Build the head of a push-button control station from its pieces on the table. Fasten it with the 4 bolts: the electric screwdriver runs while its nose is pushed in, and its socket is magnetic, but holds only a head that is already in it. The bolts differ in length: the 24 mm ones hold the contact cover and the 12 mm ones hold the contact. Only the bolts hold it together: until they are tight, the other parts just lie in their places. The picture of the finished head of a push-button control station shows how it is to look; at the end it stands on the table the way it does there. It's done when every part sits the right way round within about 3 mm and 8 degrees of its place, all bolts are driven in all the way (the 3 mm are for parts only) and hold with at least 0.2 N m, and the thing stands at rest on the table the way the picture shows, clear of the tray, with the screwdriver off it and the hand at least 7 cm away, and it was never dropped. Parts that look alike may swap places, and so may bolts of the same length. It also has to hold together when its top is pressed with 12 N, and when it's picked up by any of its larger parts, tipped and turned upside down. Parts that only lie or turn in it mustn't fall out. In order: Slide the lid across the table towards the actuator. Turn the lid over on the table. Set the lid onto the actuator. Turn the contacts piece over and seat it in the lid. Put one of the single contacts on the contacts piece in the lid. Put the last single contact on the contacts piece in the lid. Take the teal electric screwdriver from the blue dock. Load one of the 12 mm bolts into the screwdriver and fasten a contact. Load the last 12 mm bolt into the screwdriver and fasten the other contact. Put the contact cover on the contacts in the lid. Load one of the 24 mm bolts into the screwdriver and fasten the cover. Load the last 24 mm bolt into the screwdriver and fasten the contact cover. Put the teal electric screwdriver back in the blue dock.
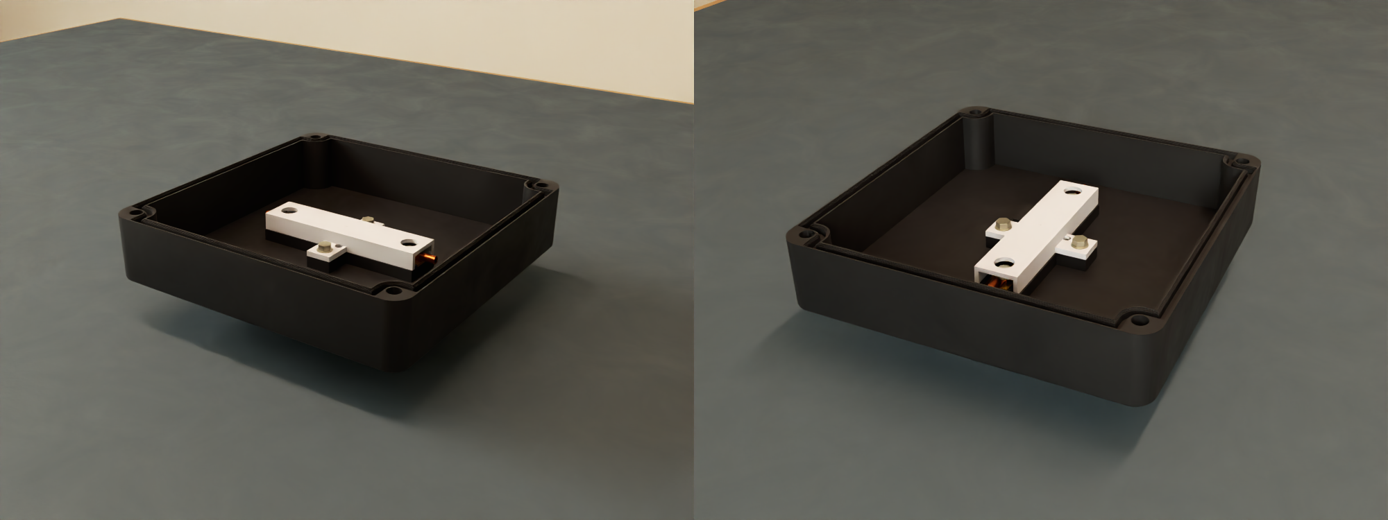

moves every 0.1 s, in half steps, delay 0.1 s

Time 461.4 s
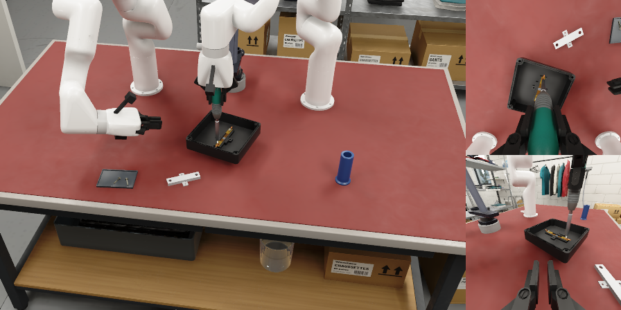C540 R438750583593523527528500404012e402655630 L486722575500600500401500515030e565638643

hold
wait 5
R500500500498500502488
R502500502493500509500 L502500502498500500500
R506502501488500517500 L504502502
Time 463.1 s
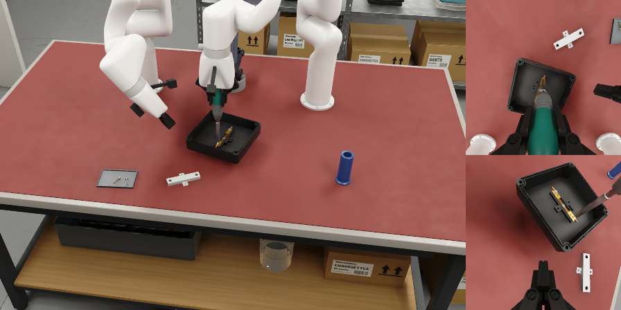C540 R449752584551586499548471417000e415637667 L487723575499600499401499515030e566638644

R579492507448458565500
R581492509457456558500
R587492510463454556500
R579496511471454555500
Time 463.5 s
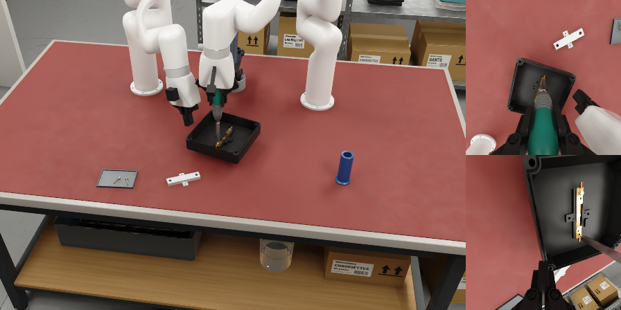C540 R463750585516596478579474444000e419636678 L487723575499600499401500515030e566638644

R582498513479452556500
R581496509481452556500
R571500504485458550500
R554508499490468541500
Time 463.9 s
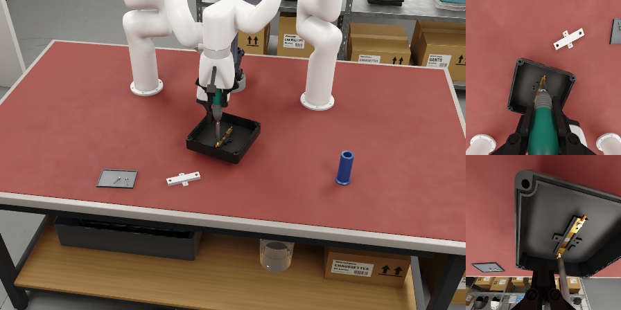C540 R482750588486590459598507482000e423637670 L487723575499600499401500515030e566638644

R535522493495478529500
R523532492498484520500
R503536490
R497534492498498504500
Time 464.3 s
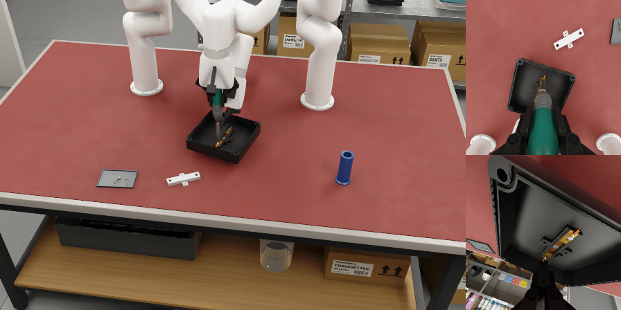C540 R489755586475585454596526496000e428641655 L487723575499600499401499515030e566638644

R495526490
R498518496
R498510496
R498512500
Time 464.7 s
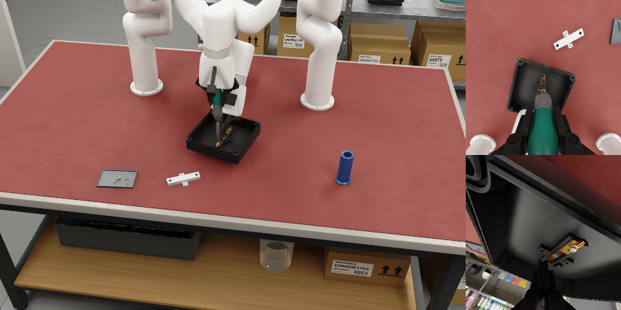C540 R489759585474584453596527496000e429643650 L487723575499600499401499515030e566638644

R498512500
R500510500
R500508500
R500510500
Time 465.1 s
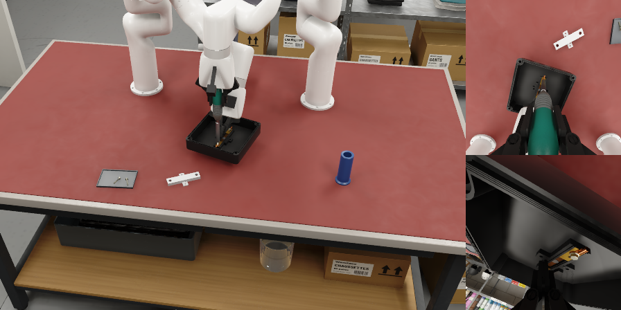C540 R488762584474584453596527496000e430644648 L487723575499600499401499515030e566638644

hold
hold
hold
hold
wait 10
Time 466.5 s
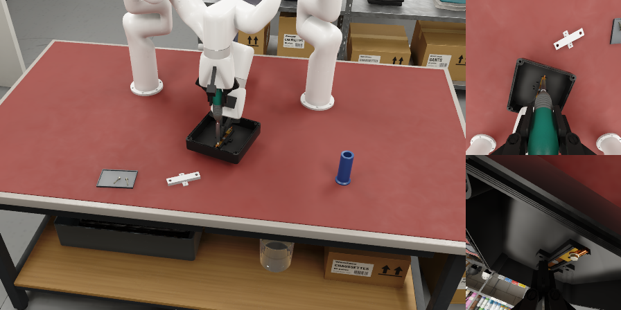C540 R488762584474584453596527496000e430644648 L487723575499600499401500515030e566638644

hold
hold
hold
R502508500
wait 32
L502500502
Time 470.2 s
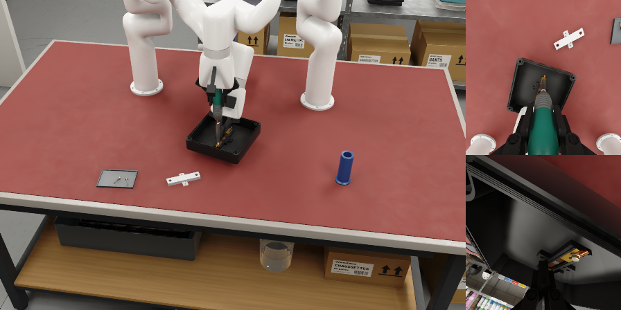C540 R488762584474584453596527496000e430644648 L487723575500600499401500515030e566638644

hold
hold
hold
L500498500
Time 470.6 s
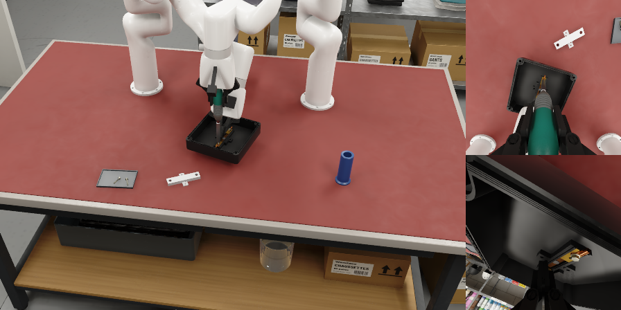C540 R488762584474584453596527496000e430644648 L487724576499600499401499515030e566638644

hold
L500500500
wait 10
L500502498
L500508498
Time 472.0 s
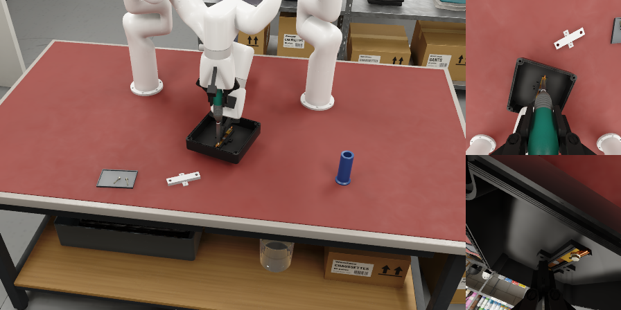C540 R488762584474584453596527496000e430644648 L487724576499600499401499515030e566638644

L502512500
L500508500
hold
hold
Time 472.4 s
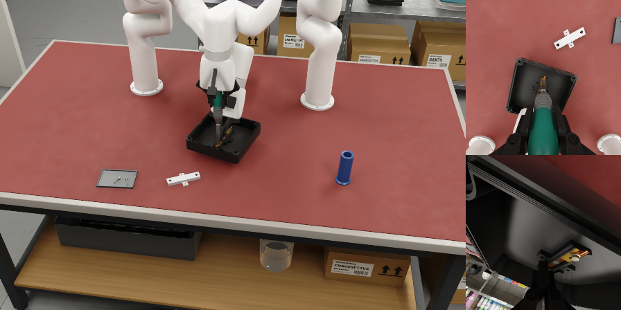C540 R488762584474584453596527496000e430644648 L487725575499600499401499515030e566638644

L502508502
hold
hold
hold
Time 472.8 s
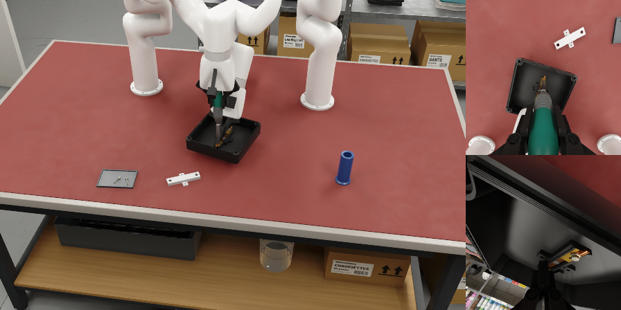C540 R488762584474584453596527496000e430644648 L487725576499600499401499515030e566638644

hold
L500510500
hold
L502510500
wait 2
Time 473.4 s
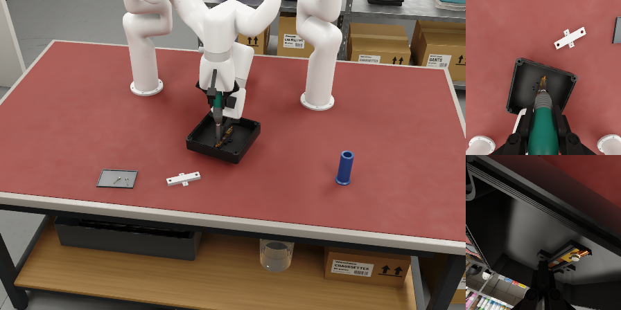C540 R488762584474584453596527496000e430644648 L487726575499600499401499515030e566638644

hold
hold
hold
Le509500487
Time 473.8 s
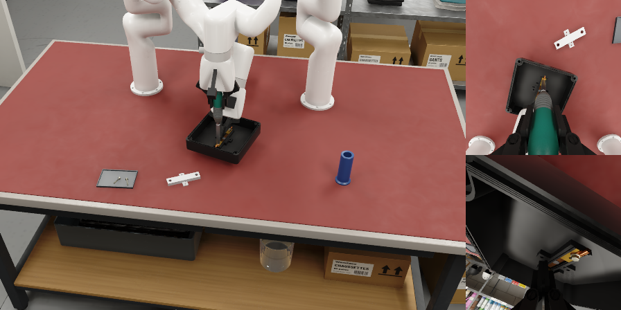C540 R488762584474584453596527496000e430644648 L487726575499600499401499515030e566638644

hold
hold
hold
hold
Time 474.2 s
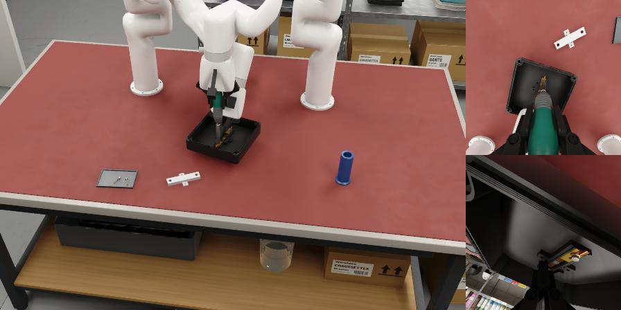C540 R488762584474584453596527496000e430644648 L487726575499600499401499515030e567638642

hold
hold
hold
hold
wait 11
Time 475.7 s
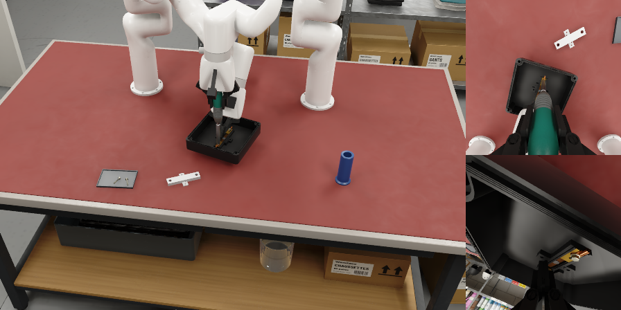C540 R488762584474584453596527496000e430644648 L487726575499600499401499515030e567638642

hold
hold
hold
hold
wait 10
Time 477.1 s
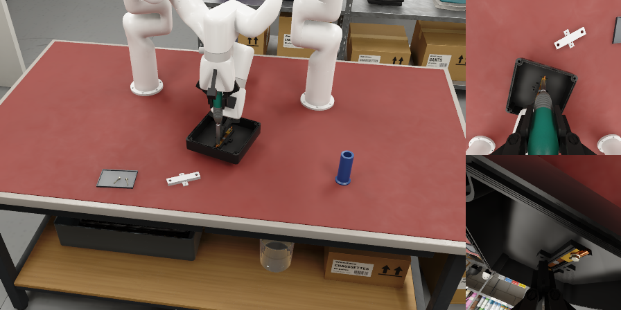C540 R488762584474584453596527496000e430644648 L487726575499600499401499515030e567638642

hold
hold
hold
hold
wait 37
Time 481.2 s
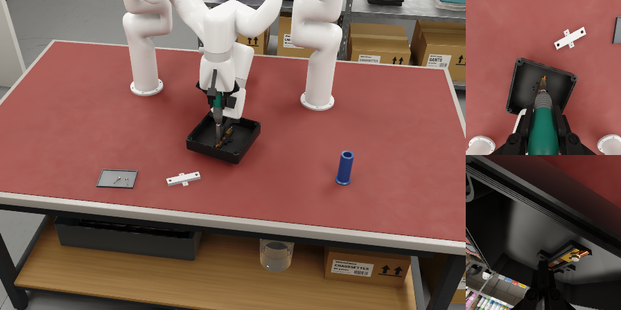C540 R488762584474584453596527496000e430644648 L487726575499600499401499515030e567638642

hold
hold
hold
hold
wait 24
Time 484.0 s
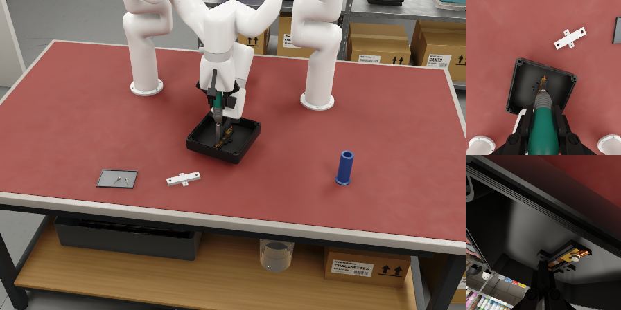C540 R488762584474584453596527496000e430644648 L487726575499600499401499515030e567638642

hold
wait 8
L500510502
hold
hold
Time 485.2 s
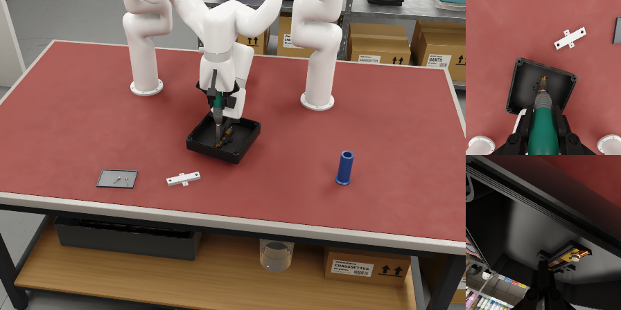C540 R488762584474584453596527496000e430644648 L487726575499600499401500515030e567638642

hold
L502510502
hold
hold
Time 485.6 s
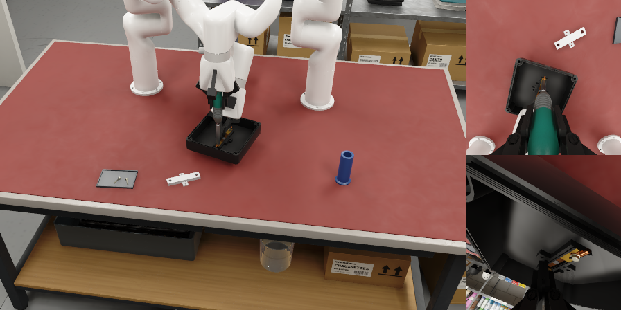C540 R488762584474584453596527496000e430644648 L487726575499600499401499515030e567638642

hold
hold
hold
hold
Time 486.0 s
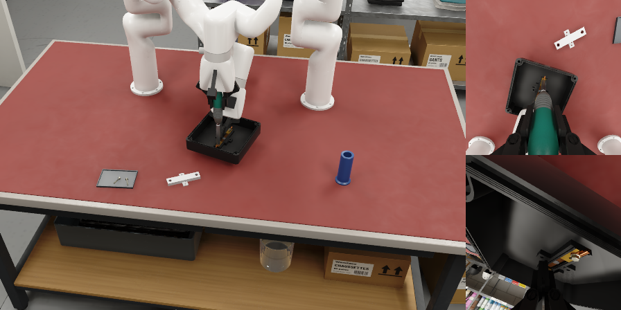C540 R488762584474584453596527496000e430644648 L487726575499600499401499515030e567638642

Le505502489
hold
hold
hold
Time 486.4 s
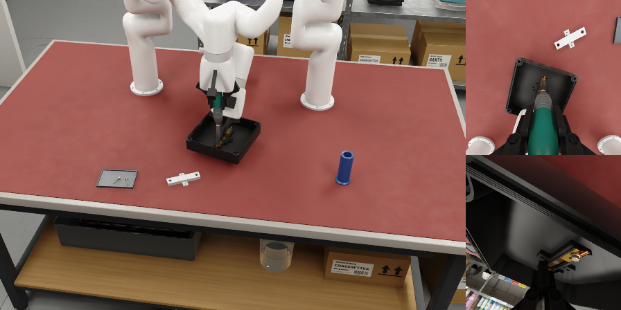C540 R488762584474584453596527496000e430644648 L487726575499600499401499515030e568638641

hold
hold
hold
hold
hold
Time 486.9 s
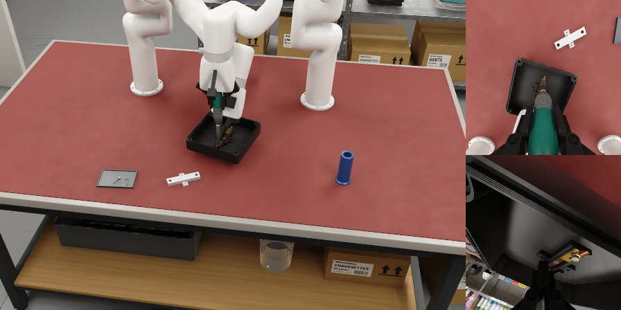C540 R488762584474584453596527496000e430644648 L487726575499600499401499515030e568638641

hold
hold
hold
hold
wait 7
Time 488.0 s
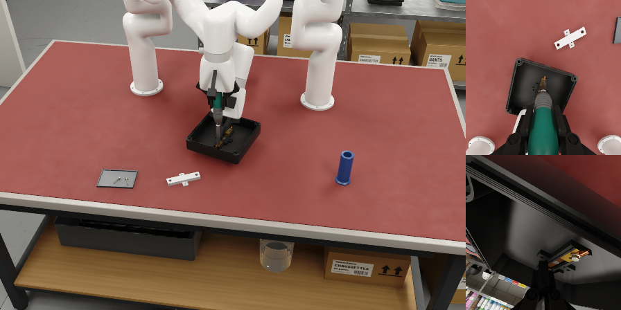C540 R488762584474584453596527496000e430644648 L487726575499600499401499515030e568638641

hold
hold
hold
hold
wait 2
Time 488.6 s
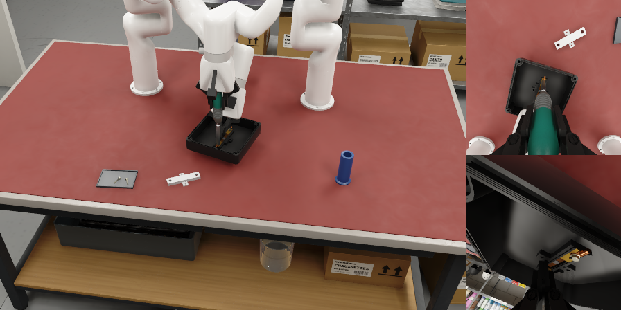C540 R488762584474584453596527496000e430644648 L487726575499600499401499515030e568638641

hold
hold
hold
hold
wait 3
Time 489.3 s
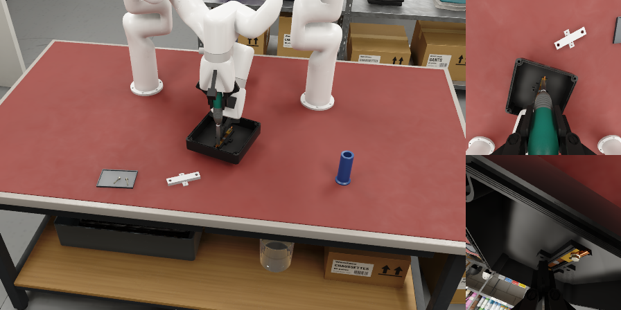C540 R488762584474584453596527496000e430644648 L487726575499600499401499515030e568638641

hold
hold
L502510502
hold
L502510502
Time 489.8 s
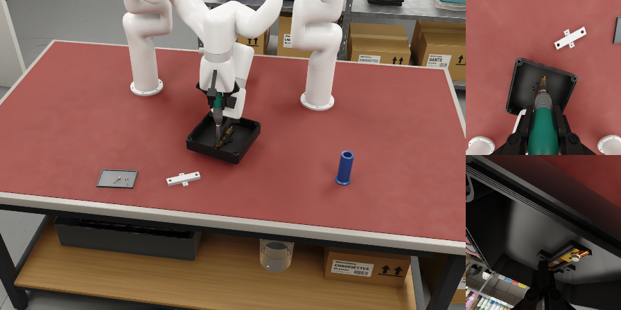C540 R488762584474584453596527496000e430644648 L487726575499600499401499515030e568638641

hold
hold
L502510502
Le505502489
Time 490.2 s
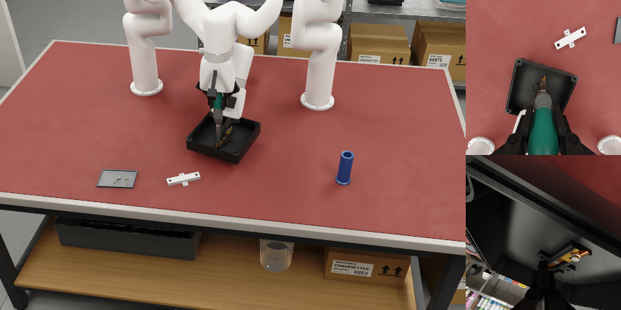C540 R488762584474584453596527496000e430644648 L487726575499600499401499515030e568638641

hold
L502510500
hold
hold
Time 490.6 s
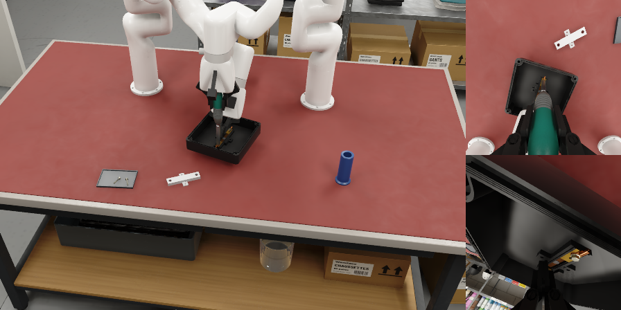C540 R488762584474584453596527496000e430644648 L487727575499600499401499515030e569638640

L502510502
hold
Le505502489
Le507502489
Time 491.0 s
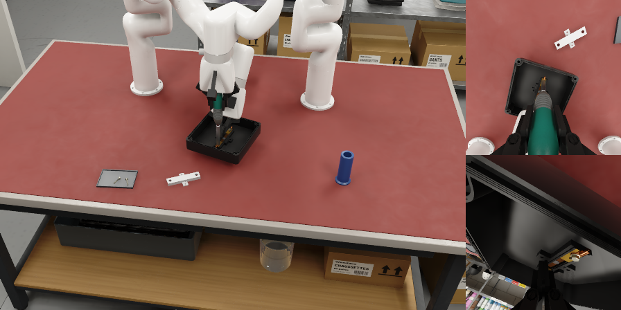C540 R488762584474584453596527496000e430644648 L487727575499600499401499515030e569638640

L502510502
hold
L502510502
hold
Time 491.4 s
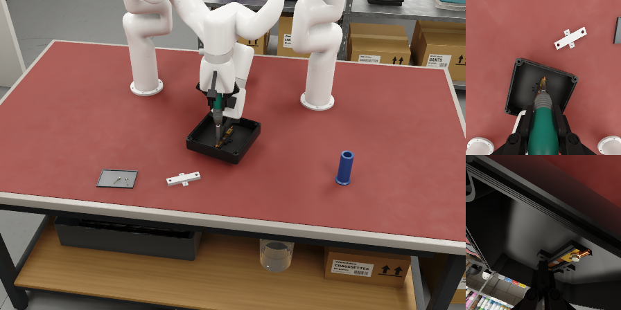C540 R488762584474584453596527496000e430644648 L487727575499600499401499515030e570638639

L502510502
hold
L502512502
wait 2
Le507502489
L502512502
